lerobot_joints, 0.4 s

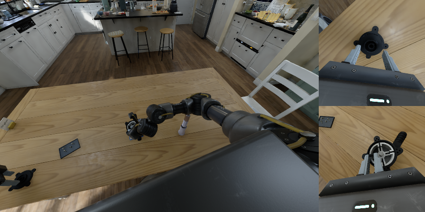R joints 55 17 -86 113 -49 -61 -72, 462 35 881, 51 43 -75, 65 -76 1, 13. L joints 77 64 -118 57 -52 16 36, 436 678 816, 0 -1 -100, 80 60 0, 64. Torso joints 797. Base. Camera 121 -26 1487, 59 -22 -78, -35 -94 0
{"right_j1.pos": 54.8, "right_j2.pos": 17.1, "right_j3.pos": -85.8, "right_j4.pos": 112.7, "right_j5.pos": -48.9, "right_j6.pos": -61.2, "right_j7.pos": -71.6, "right_grip.pos": 12, "left_j1.pos": 77.4, "left_j2.pos": 64.1, "left_j3.pos": -118.4, "left_j4.pos": 56.9, "left_j5.pos": -52.3, "left_j6.pos": 15.6, "left_j7.pos": 36.3, "left_grip.pos": 58, "t1.pos": 797.3, "forward.pos": 0.0, "left.pos": 0.0, "turn_left.pos": 0.0}

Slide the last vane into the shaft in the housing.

{"right_j1.pos": 55.0, "right_j2.pos": 17.7, "right_j3.pos": -86.3, "right_j4.pos": 112.9, "right_j5.pos": -47.1, "right_j6.pos": -59.7, "right_j7.pos": -74.2, "right_grip.pos": 0, "left_j1.pos": 77.4, "left_j2.pos": 64.1, "left_j3.pos": -118.4, "left_j4.pos": 57.0, "left_j5.pos": -52.3, "left_j6.pos": 15.5, "left_j7.pos": 36.3, "left_grip.pos": 58, "t1.pos": 797.3, "forward.pos": 0.0, "left.pos": 0.0, "turn_left.pos": 0.0}
